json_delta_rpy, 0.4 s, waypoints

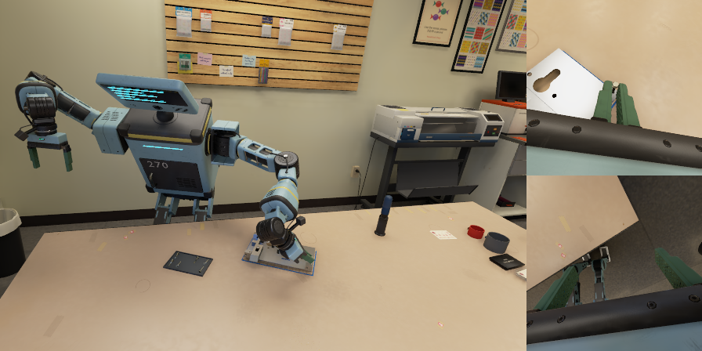R 415 -311 292, 0 0 -100, 0 -100 0, 110. L 491 630 66, -27 70 -66, 94 33 -4, 8. Base. Camera 1389 478 731, -92 -3 -38, -7 100 7

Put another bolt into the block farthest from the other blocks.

{"left": {"position": {"x": 0.0, "y": 0.0, "z": -3.2}, "grip": 0.06}, "base": {"forward": -0.1, "left": 0.2, "turn_left": 0.0}}
